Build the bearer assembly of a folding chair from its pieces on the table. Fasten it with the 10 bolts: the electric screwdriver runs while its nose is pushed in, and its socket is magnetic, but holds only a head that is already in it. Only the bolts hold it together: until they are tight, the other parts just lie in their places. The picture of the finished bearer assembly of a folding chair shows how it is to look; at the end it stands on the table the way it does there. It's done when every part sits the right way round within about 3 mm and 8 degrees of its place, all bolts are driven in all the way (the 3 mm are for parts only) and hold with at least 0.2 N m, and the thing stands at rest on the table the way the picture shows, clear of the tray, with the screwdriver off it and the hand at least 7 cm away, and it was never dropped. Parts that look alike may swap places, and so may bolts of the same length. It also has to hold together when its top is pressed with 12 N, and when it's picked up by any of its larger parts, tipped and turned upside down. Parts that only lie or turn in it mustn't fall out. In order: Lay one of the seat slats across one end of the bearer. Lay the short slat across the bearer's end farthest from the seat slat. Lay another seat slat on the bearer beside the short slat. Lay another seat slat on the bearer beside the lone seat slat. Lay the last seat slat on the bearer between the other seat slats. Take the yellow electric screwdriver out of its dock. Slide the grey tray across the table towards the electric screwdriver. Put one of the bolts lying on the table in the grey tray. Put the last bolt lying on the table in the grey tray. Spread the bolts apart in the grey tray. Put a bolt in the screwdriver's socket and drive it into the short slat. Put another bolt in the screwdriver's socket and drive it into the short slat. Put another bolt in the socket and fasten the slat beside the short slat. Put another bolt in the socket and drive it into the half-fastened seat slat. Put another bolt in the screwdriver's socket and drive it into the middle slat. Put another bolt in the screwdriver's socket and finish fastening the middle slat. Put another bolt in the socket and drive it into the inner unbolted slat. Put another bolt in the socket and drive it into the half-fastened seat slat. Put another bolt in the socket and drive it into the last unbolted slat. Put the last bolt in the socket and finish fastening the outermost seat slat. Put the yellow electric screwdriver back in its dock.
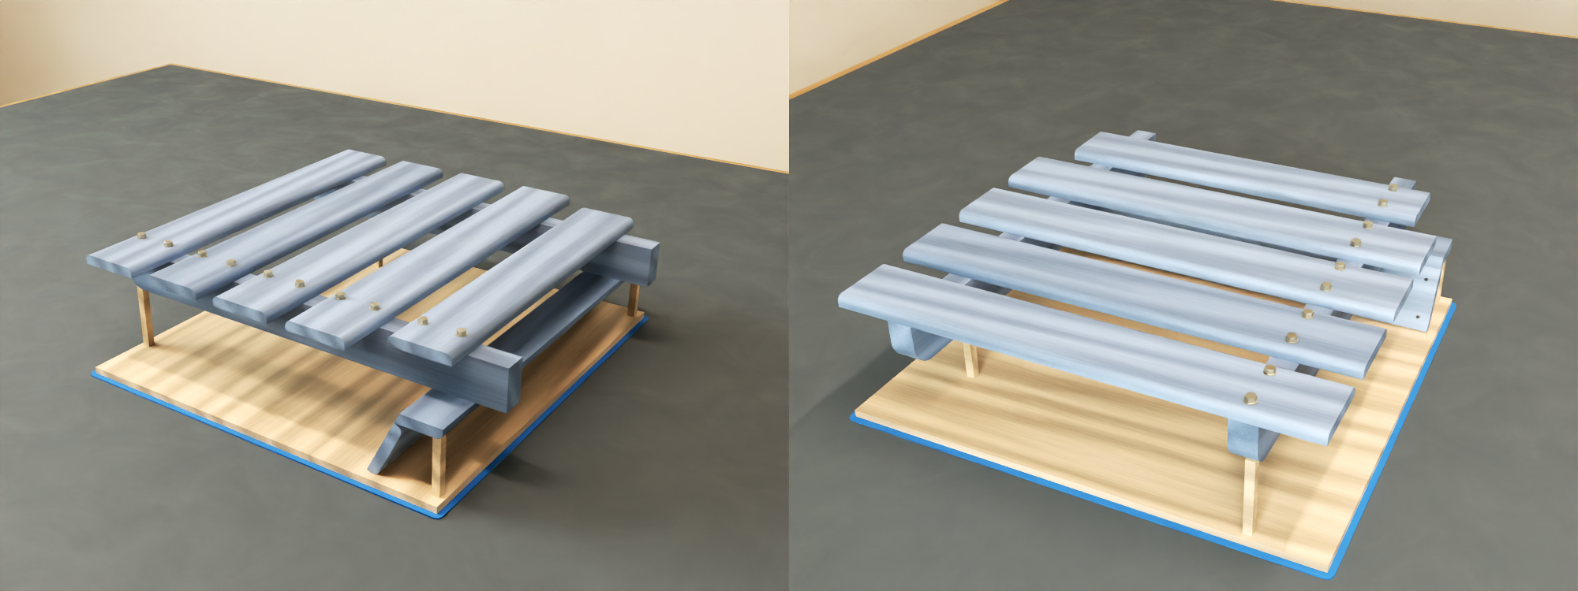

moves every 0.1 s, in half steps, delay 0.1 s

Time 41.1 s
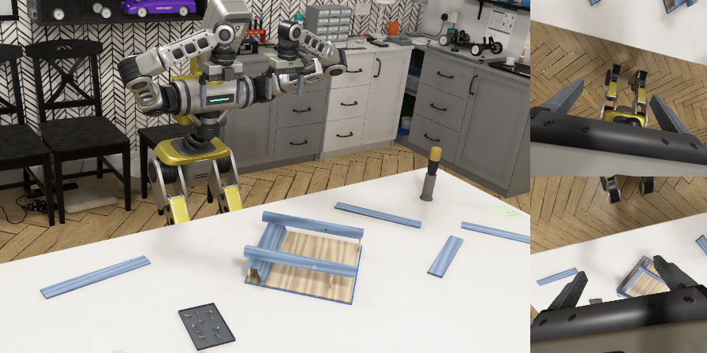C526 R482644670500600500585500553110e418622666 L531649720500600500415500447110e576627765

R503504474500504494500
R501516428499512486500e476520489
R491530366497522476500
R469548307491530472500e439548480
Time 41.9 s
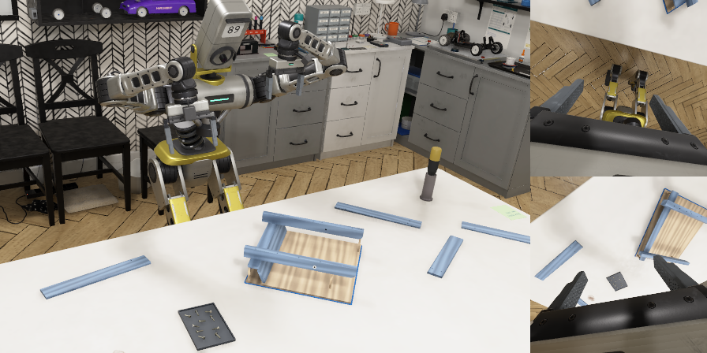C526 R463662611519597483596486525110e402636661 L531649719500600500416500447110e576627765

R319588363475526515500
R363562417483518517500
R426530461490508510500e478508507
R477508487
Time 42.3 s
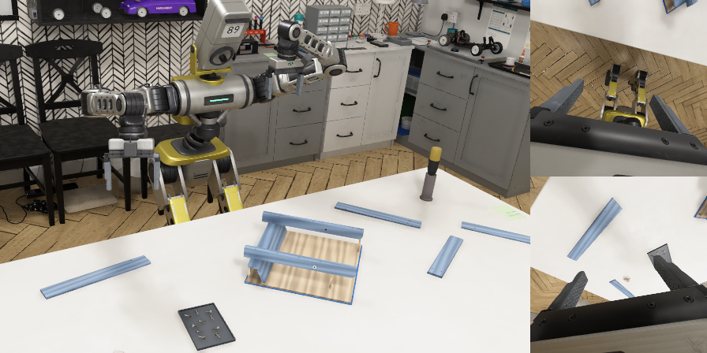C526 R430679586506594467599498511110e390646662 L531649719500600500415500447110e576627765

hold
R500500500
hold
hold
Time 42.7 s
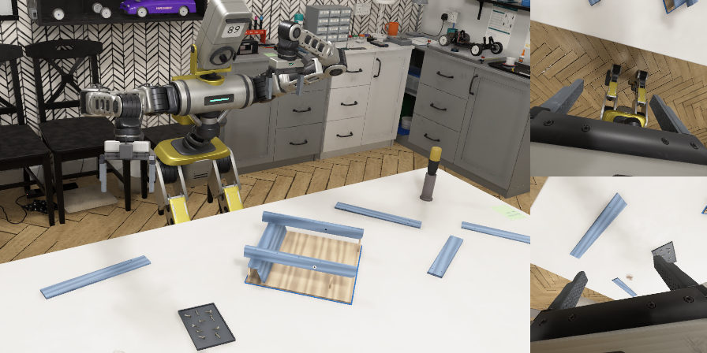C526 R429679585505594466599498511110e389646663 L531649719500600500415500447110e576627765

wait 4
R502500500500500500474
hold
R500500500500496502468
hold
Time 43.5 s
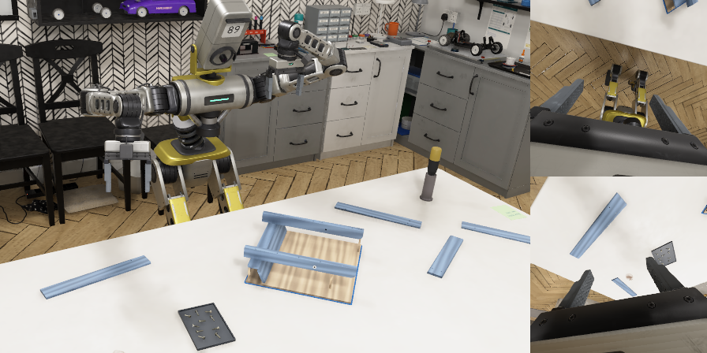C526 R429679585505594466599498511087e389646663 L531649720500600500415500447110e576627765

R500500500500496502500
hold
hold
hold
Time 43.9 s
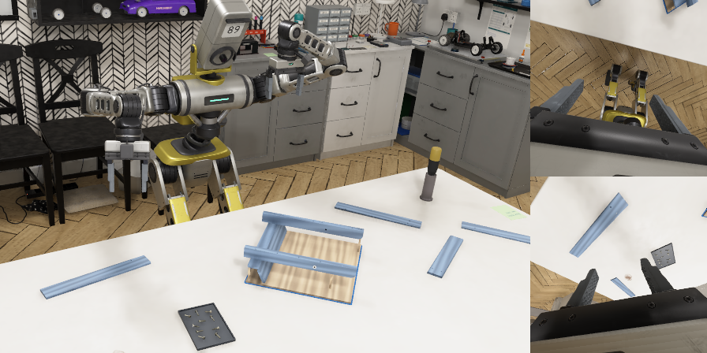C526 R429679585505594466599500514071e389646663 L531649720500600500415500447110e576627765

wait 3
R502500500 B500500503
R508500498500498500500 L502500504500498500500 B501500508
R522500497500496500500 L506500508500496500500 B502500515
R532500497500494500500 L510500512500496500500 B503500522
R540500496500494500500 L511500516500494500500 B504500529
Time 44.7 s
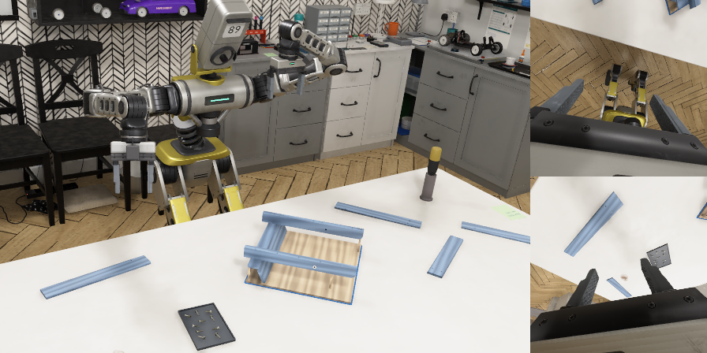C526 R436679584506594466599500517071e393646660 L533649722500600500417500444110e577627768

R542500496500494500500 L509500518500494500500 B505500536
R542500496500494500500 L509500516500494500500e505498522 B506500542
R538500499500494500500 L509500516500494500500 B506500548
R536500501500494500500 L507500516500494500500 B507501554
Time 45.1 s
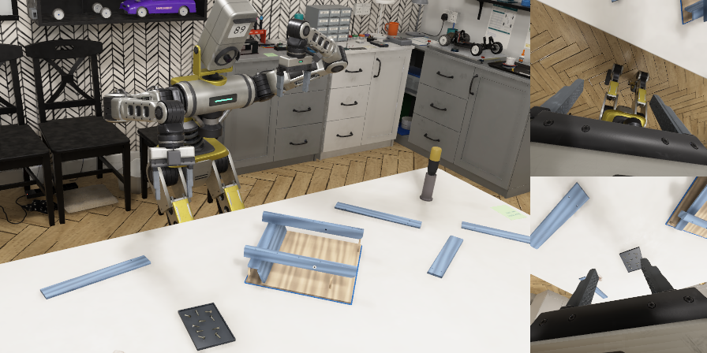C526 R464679581511594468595500531071e412645651 L540649731500600500426500432110e578628782

R536500503498494500500 L507500516500494500500 B507501559
R536500505 L507500516500494500500e499498520 B508501564
R530500505500496500500 L503500514 B509500568
R526498505500496500500 L500500512500496500500 B510500573
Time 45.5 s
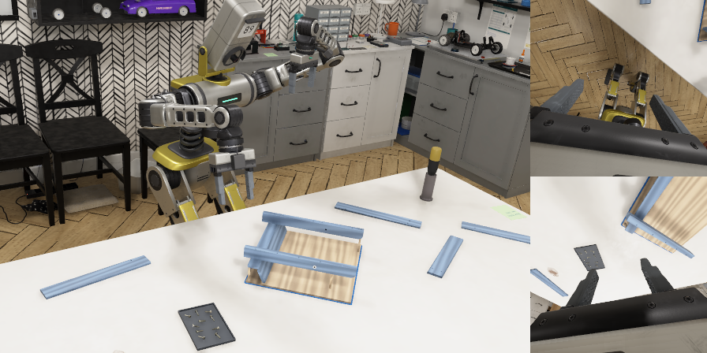C526 R506679583518594470586500551071e440644642 L548649746500600500443500418110e576628804

R526500507500494500500 L500500510500496500500 B510501576
R524500509 L500500512500496500500 B510501579
R520498511 L500500512500496500500e495498514 B510501582
R514500509500498500500 L500500510 B511501584
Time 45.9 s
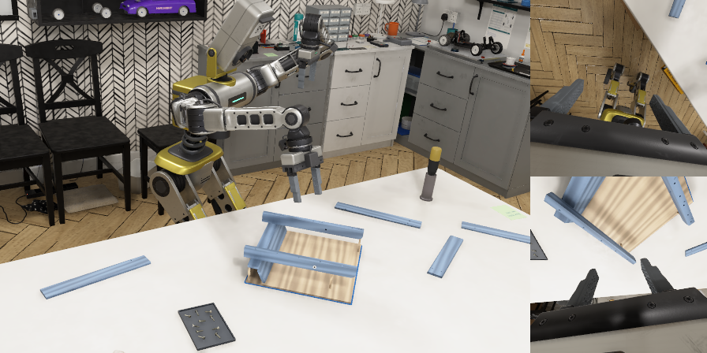C526 R554679597524594476570500571071e476644639 L553649765500600500465500406110e567628828

R512500508500496500500 L498500506500498500500 B511501585
R510500506 L500500504 B511501586
R506500504 L498500504 B511501587
R502498504 B511501586
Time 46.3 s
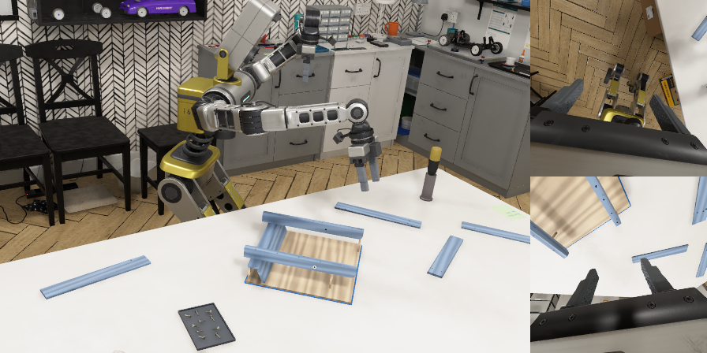C526 R599679624530594484549500587071e513644645 L554649786500600500491500400110e550628850

L500500500 B511500585
R498500496 B511500584
R496500492 L502500496 B511501582
R494500492 B510501579
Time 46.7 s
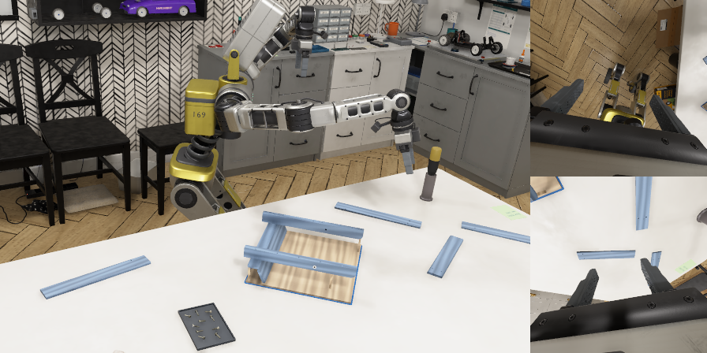C526 R634679660533594492525500597071e546644658 L549649805500600500517500401110e530628866

R494498492500502498500 L504500498500502500500 B510501576
R491498484500504498500 L504498494 B509501573
R493500480 L506500492500504500500 B509501569
R491500478500504500500 L508500492 B508500564
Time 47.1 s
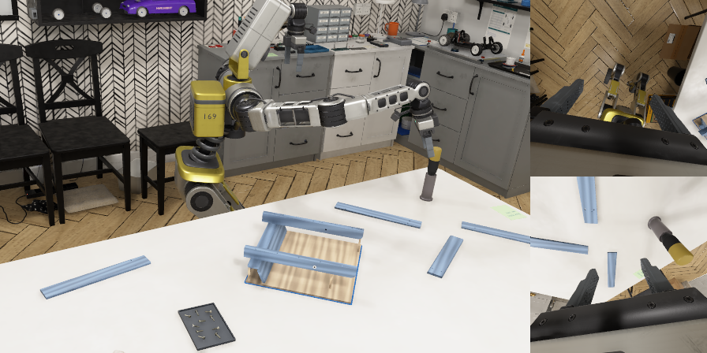C526 R656679697534594499504500600071e570644675 L542649820500600500538500407110e509628876

R491500474500504500500 L510500492500504500500 B508500559
R493500470500504500500 L510500490500504500500 B507500553
R493500470500504500500 L510500492500506500500 B506500547
R493500468500506500500 L512500492500506500500 B505500541
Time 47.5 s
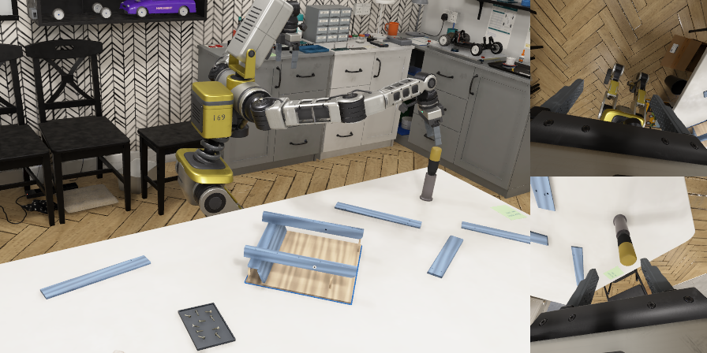C526 R666679724534594504489500599071e586644689 L535649830500600500551500414110e493627879

R493500466500506500500 L512500490500506500500e520502495 B505500536
R495500464500506500500 L514500491500504500500 B504500529
R495500464500506500500 L516500491500506500500 B503500522
R492500460500506500500 L516500489500506500500 B502500515
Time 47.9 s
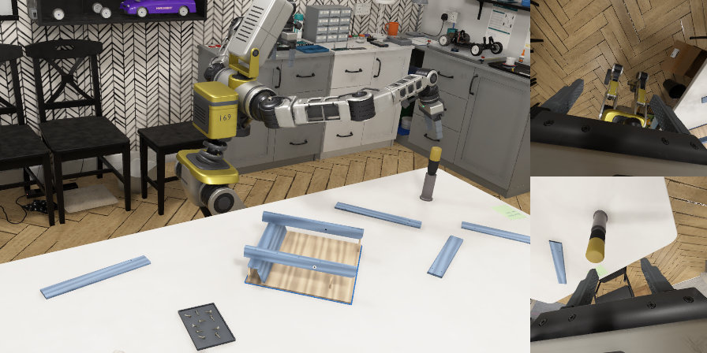C526 R670679738534594506482500598071e593645696 L532649834500600500557500418110e486627879

R492500458500506500500 L516498489500506500500 B501500508
R494502458500506500500 L516500489500506500500
R495500464500506500500 L514500489500506500500
R497500474 L510500494500504500500
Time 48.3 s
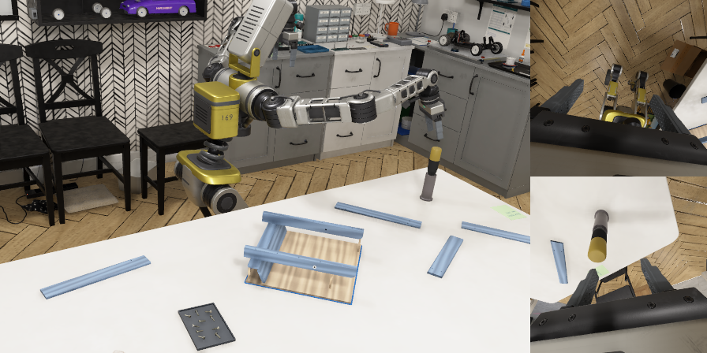C526 R670679735534594505484500599071e593646693 L534649834500600500556500417110e487627878

R498500488
R500500494 L502500500e508506500
hold
hold
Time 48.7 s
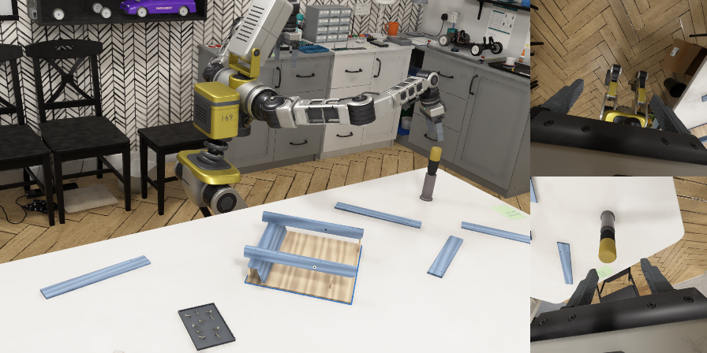C526 R669679731534594505486500599071e592647691 L535649833500600500554500416110e489627877

hold
hold
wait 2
B502500498
R498500492500502500500 L504500498500502500500 B508500492
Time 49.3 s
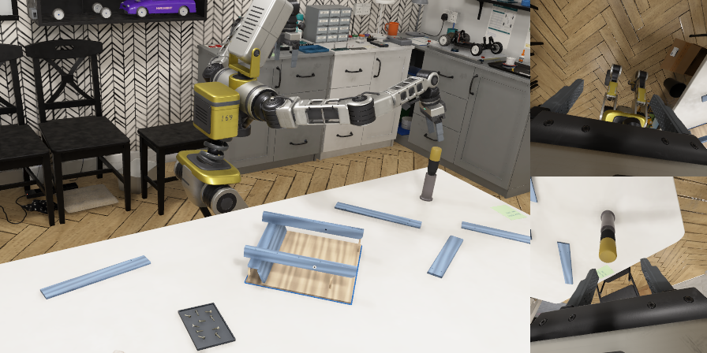C526 R670679731534594505486500599071e592647691 L535649833500600500554500416110e489627878

R497500476500504500500 L510500494500504500500 B519500482
R494502458500506500500 L518502489500506500500 B532499470
R490504446500508500500 L524502487500508500500 B543498460
R486504442500510502500 L523500485500510502500 B551498452
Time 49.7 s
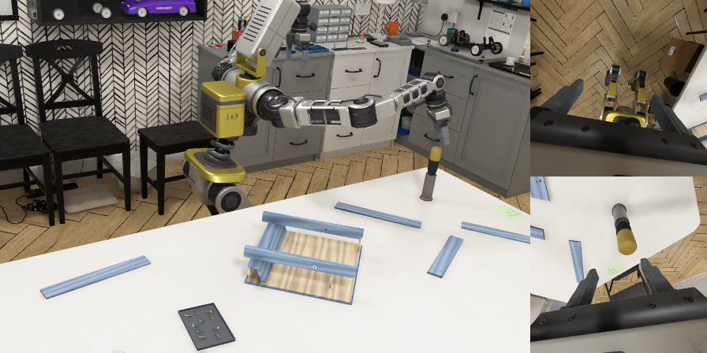C526 R674678718535594501495500600071e593647686 L550649833501600500546500411110e503627880

R482502449500510502500 L519500483500508502500 B558497445
R482500459500508500500 L516502487500508500500 B563497439
R485502469500506500500 L514502489500506500500 B567496436
R487502476 L508500492500504500500 B567496436
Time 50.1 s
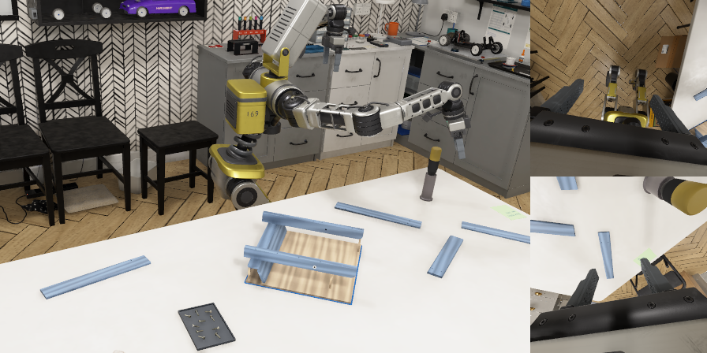C526 R681679690534594494519500598071e596649675 L586649829500600500524500403110e547627884

R494500488 L504500494 B566496437
B562496440
R506498506 L498498502 B557497445
R513500516500498500500 L494498506500496500500 B550498452
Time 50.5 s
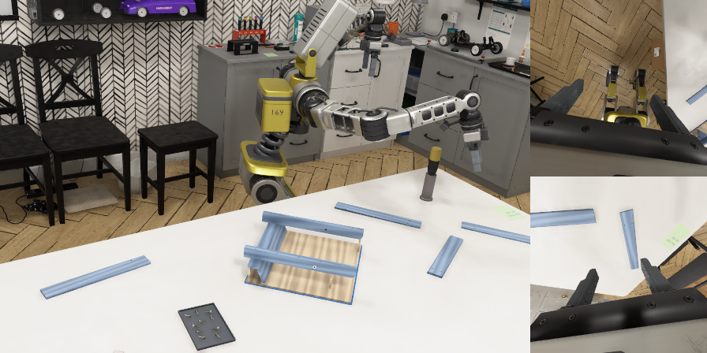C526 R688679666532594487537500593071e601650668 L622649821500600500505500400110e594627882

R521500525500494500500 L490500512500494500500 B541499461
R527498531500492500500 L489500516500494498500 B531499471
R533498535500492500500 L489498520500492498500 B519499481
R538498541500492500500 L487498523500490500500 B508500492
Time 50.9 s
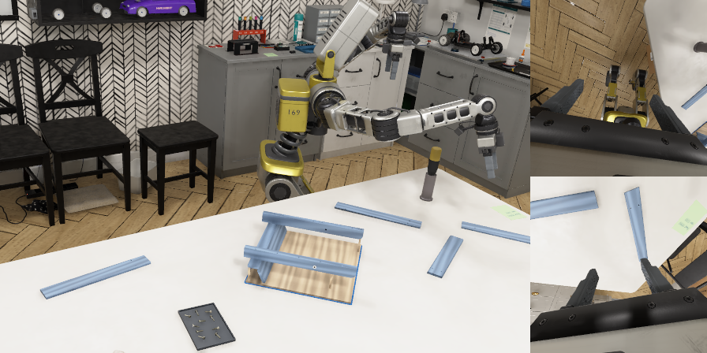C526 R695679658531594485543500590071e609649666 L640649817500600500498500400110e623627879

R538498543500492500500 L487500525500492500500
R531498539500492500500 L489500522500492500500
R519500523 L495500514
R508502510500498498500 L498500504500498500500
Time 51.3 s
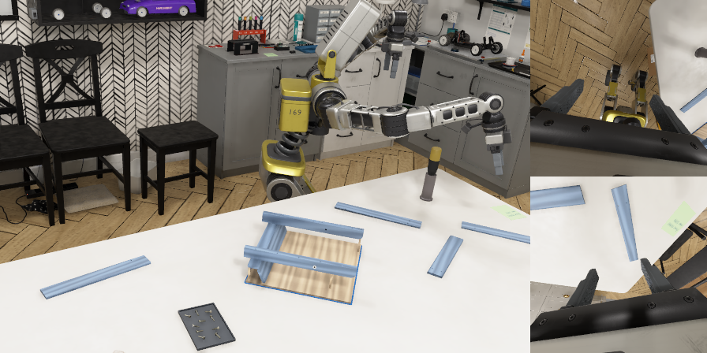C526 R703679666531594487538500592071e616647670 L640649822500600500504500400110e623628883

hold
R502500502
L500500500
R500500500
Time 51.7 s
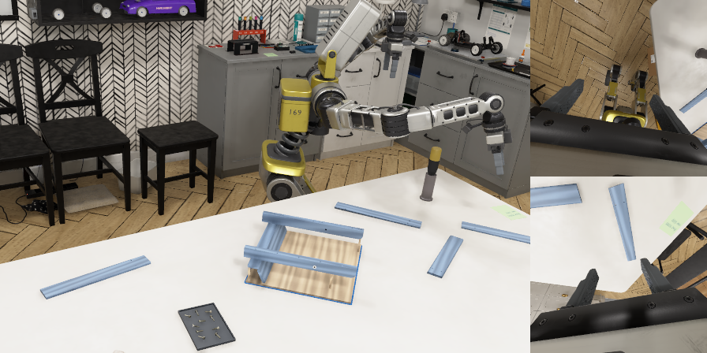C526 R704679666532594487538500593071e617647670 L639649822500600500504500400110e623628883

hold
R500500500
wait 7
R500506500
R500524502
R502548504
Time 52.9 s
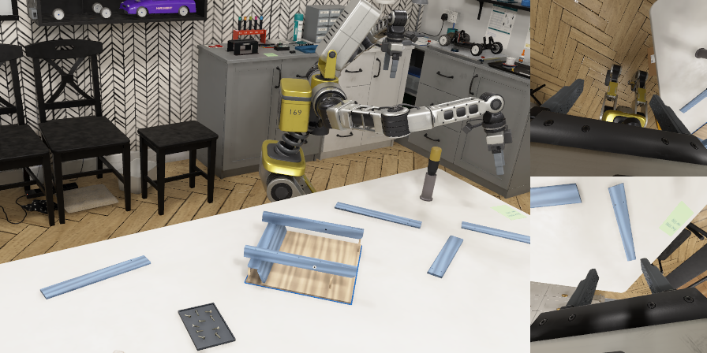C526 R704679666532594487538500593071e617647670 L640649822500600500504500400110e623628883

R506572506500498500500
R508588506
R508598508500498500500
R506600510500498500500
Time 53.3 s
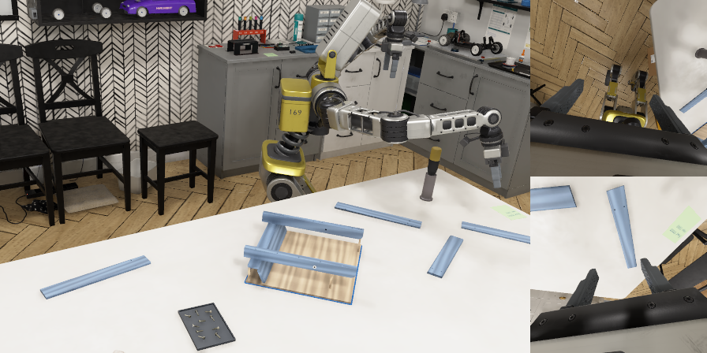C526 R705693667532594487537500593071e616652669 L640649822500600500504500400110e623628883

R504596508500496500500
R502582506
R502564504
R502544502
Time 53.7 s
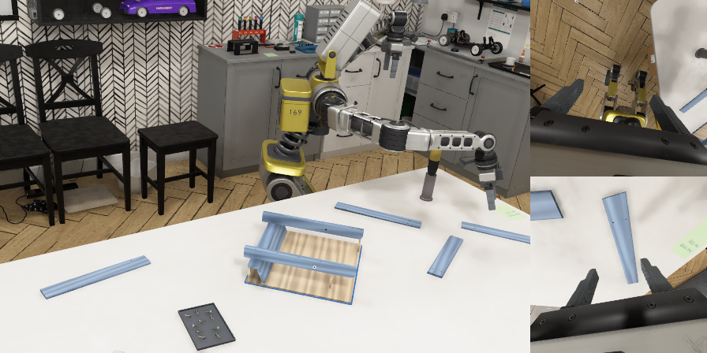C526 R706713669532594488535500594071e617659668 L640649822500600500504500400110e623628883

R500528500
R498518500
R500510500
R500506500
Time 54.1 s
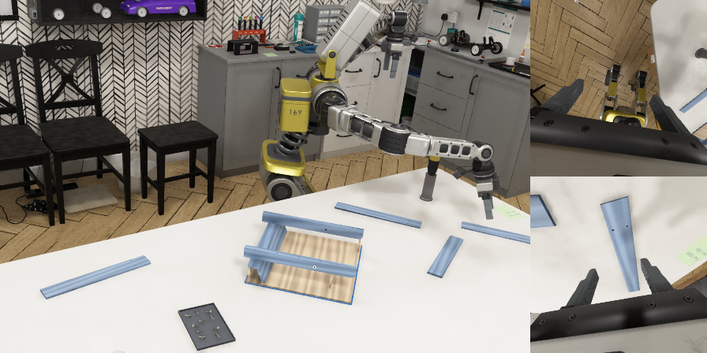C526 R706720669532594488535500594071e617661668 L640649822500600500504500400110e623628883

hold
hold
R500500500
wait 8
R506506500500500500497
R516520501500500500507
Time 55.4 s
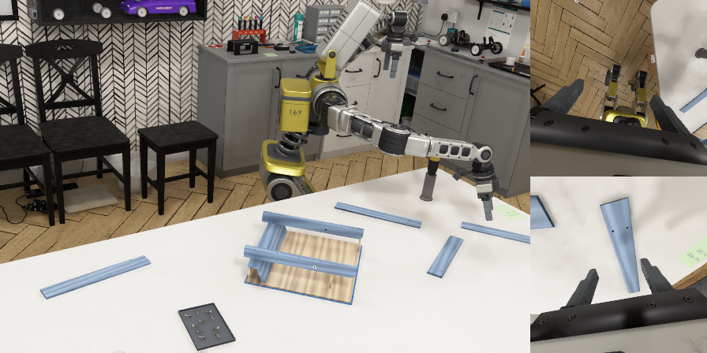C526 R706721669532594488535500594071e617662668 L640649822500600500504500400110e623628883

R528534503500498500495
R538544505
R536546505
R524540505
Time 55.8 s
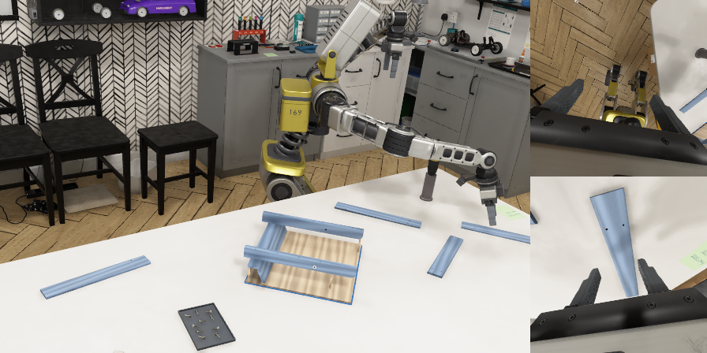C526 R712727670532594488535500594062e623664672 L640649822500600500504500400110e623628883

R512532502500500498496e515508513
R504526500
R502520500
R500516500
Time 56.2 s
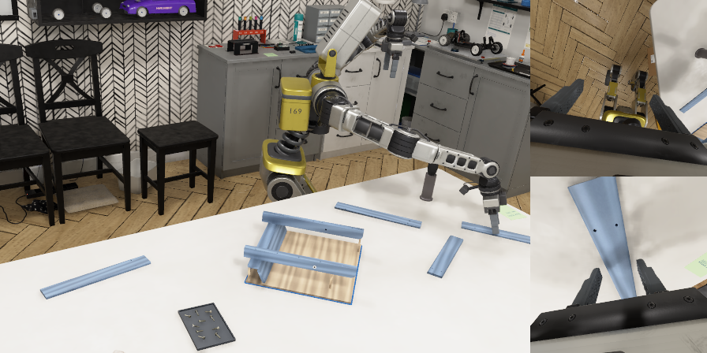C526 R715735670533594488535500594058e627667676 L640649822500600500504500400110e623627884

R500508500
R500504500
hold
hold
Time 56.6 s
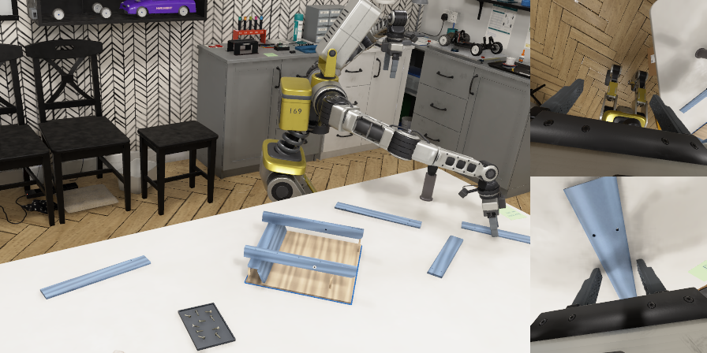C526 R715737670533594488535500594058e627668676 L640649822500600500504500400110e623627884

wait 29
R500500500500500500460
R500500500500500500460
R500500500500500500460
R500500500500500500490
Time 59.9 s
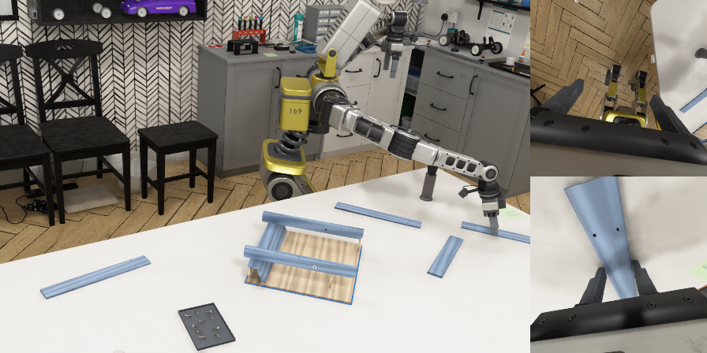C526 R715737670533594488535500594043e627668676 L640649822500600500504500400110e623627884

R500500500500500500490
R500490500500500500490
R500474500
R492460496
R482456491498504502500
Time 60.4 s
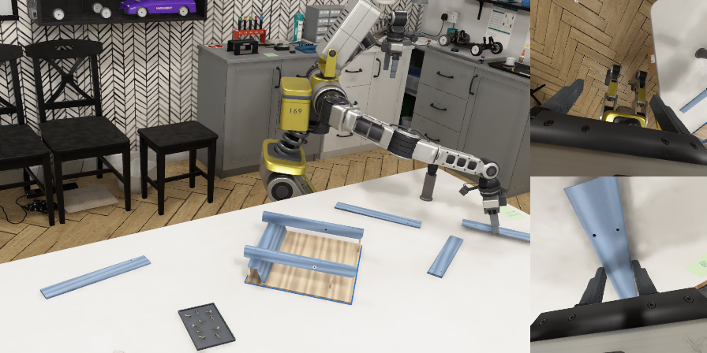C526 R715734670533594488535500594043e627667676 L640649822500600500504500400110e623627884

R461458479496510504500
R441460470492514506500
R422464461488516508500
R412468457484516511500
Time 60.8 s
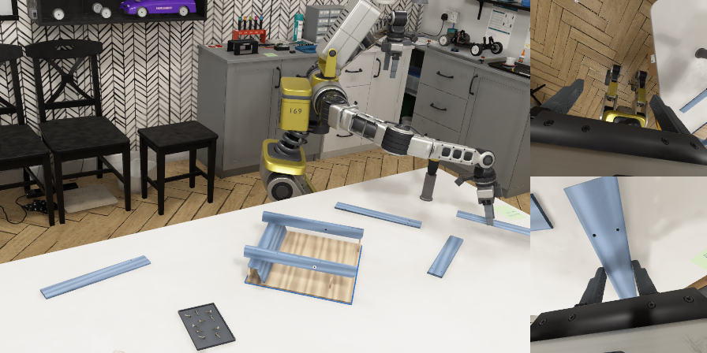C526 R706725665529594482541505591043e620662670 L640649822500600500504500400110e623627884

R406472456482516511500
R402472456482516513500
R402470456482516513500
R402468458482516513500
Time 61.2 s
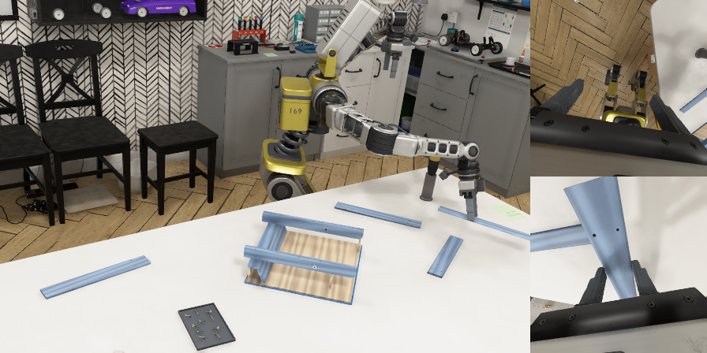C526 R688719657520593469550517585043e606660662 L640649822500600500504500400110e623627884

R402470458484516513500
R400470458484516511500
R398470458486518509500
R398470458488520504500
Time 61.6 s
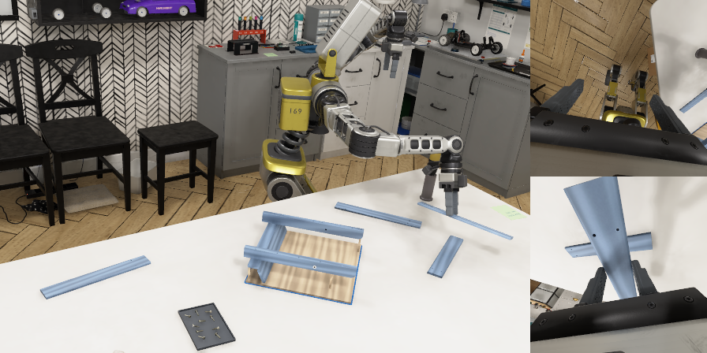C526 R665712647508589455558533575043e592661658 L640649822500600500504500400110e623627884

R398474460490522502500
R398476460492524500500
R396480462494526496500e414528503
R394482462496528492500
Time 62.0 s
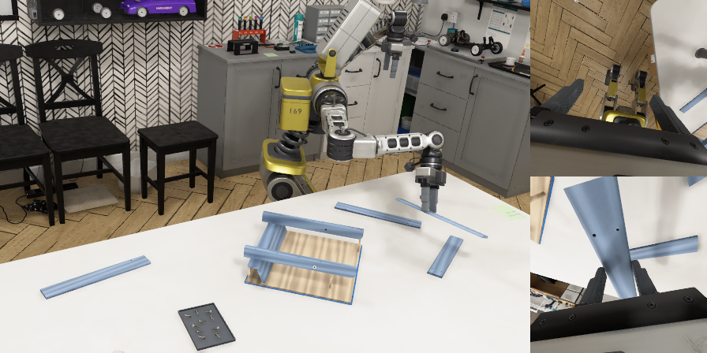C526 R643707639499586449569537562043e575664656 L640649822500600500504500400110e623627884

R395484464498532490500e411534517
R397488464501534486500e411520523
R399496466503538482500e409502529
R397498464505540482500e407484536
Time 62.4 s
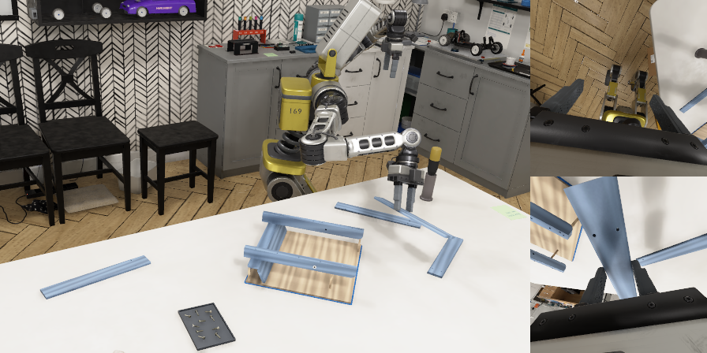C526 R621704631495586450585530543043e555670659 L640649822500600500504500400110e623627884

R399496464507542480500
R395498464507546478500
R397500464509548478500
R399502464509548478500
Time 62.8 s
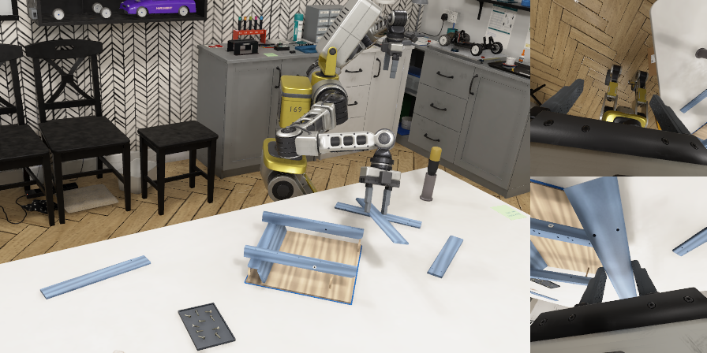C526 R599703624494590456598514514043e537669668 L640649822500600500504500400110e623627884

R405506466509546480500e455522536
R413510469507542484500
R431516477506530492500
R455522484502518496500e487512517
